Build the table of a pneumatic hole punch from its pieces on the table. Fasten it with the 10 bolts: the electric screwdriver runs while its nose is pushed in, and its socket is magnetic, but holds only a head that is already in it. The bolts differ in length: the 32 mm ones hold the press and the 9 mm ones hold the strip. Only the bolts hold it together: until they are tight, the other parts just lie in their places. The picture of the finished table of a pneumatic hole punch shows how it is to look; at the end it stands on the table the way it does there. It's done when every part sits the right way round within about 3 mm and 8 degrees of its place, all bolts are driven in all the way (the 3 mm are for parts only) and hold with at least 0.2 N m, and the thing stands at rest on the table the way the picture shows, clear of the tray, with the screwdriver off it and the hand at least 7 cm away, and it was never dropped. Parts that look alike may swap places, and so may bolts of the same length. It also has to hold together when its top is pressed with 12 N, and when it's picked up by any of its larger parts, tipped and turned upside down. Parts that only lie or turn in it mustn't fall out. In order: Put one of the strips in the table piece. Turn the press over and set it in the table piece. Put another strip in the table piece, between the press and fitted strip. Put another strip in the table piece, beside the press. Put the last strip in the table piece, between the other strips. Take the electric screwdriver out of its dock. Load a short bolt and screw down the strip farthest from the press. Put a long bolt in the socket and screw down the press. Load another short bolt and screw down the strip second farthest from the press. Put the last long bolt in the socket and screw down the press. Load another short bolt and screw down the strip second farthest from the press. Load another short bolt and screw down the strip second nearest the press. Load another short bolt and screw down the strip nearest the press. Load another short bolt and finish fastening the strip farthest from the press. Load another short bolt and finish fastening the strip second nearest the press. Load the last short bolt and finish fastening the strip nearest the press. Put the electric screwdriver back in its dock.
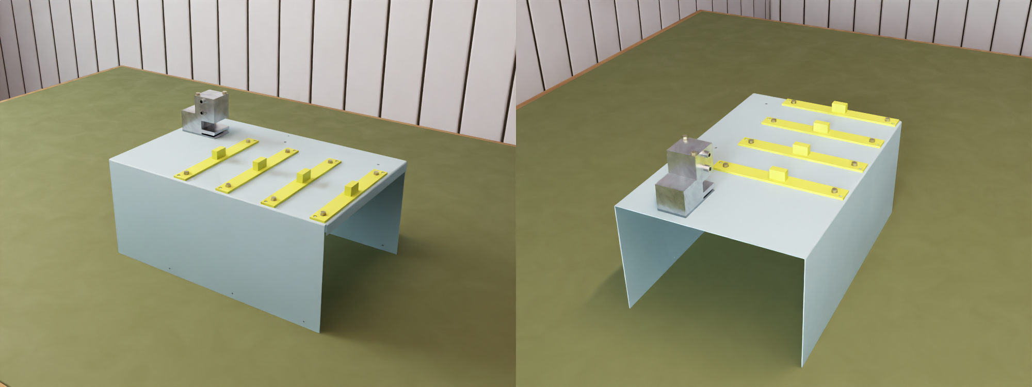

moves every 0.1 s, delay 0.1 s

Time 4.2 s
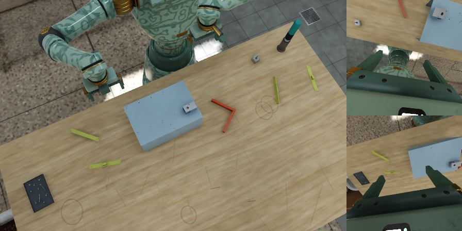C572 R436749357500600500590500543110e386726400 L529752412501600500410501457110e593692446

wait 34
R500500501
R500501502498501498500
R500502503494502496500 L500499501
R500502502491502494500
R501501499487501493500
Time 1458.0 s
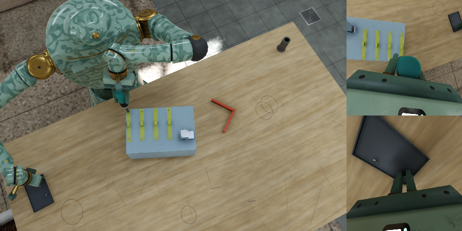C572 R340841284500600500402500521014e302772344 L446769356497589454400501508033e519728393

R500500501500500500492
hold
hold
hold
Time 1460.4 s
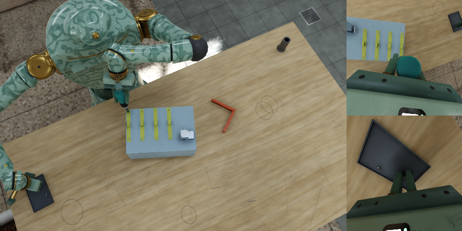C572 R340841280500600500402500521011e305774341 L446769356497589454400501508033e519728393

R501492502500504500500
R503493506500511500500
R504495509500517500500
R504497510500518500500
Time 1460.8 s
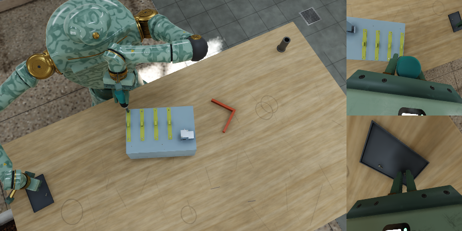C572 R340838281500600500404500528011e304773342 L446769356497589454400501508033e519728393

R503499509500514500500
R502499506500509500500
R501498503500506499500
R501499502
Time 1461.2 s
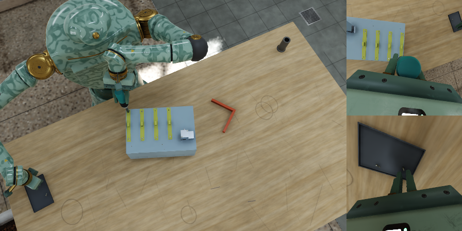C572 R342838284500600500412500548011e303772343 L446769356497589454400501508033e519728393

hold
hold
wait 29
L500499501
R499501500500502500500 L501500502
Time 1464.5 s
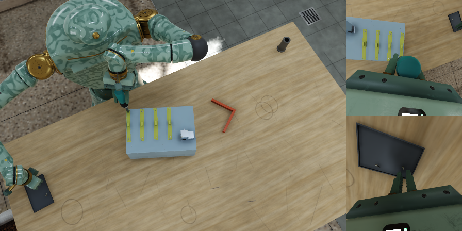C572 R342837285501600500413500550011e302772344 L446769356497589454400501508033e519728393

R499503499500504500500
R500503498500504500500
R500503498500503500500 L500499501
R499504499
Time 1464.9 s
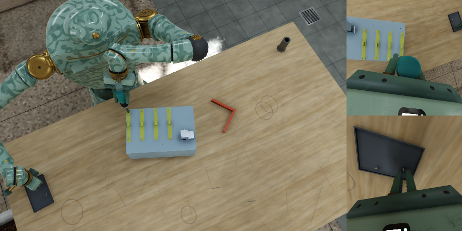C572 R342839284501600500416500555011e303773343 L446770356497589454400501508033e519728393

R499504501
R500503501
R500502501
hold
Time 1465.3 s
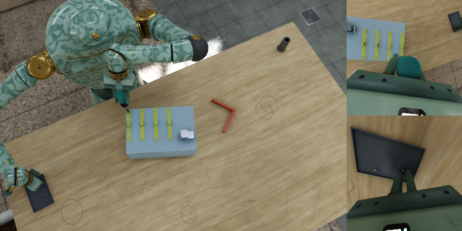C572 R342841284501600500416500555011e303773343 L446770356497589454400501508033e519728393

R500501501
R500500501500500500497
hold
hold
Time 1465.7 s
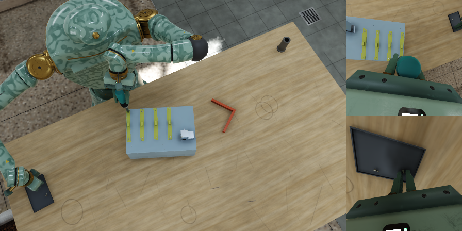C572 R342841284501600500416500555006e303773343 L446770356497589454400501508033e519728393

hold
hold
hold
R500500501500500500493
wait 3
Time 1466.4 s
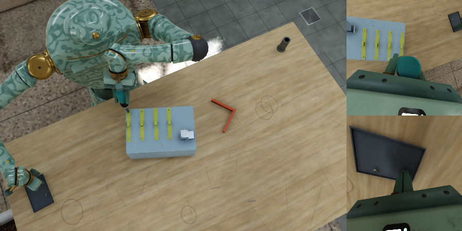C572 R342841284501600500416500555001e303773343 L446770356497589454400501508033e519728393

hold
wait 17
R499498501
R499495501
R504489502499498499500
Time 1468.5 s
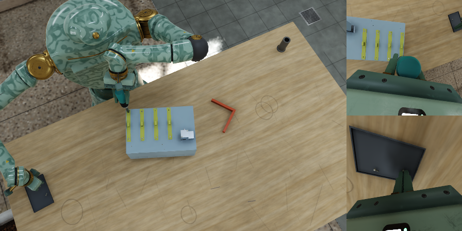C572 R342841284500600500416500555002e303773343 L446770356497589454400501508033e519728393

R511484503498494497500
R521480505498489493500
R531478508497484490500
R539478511495480488500
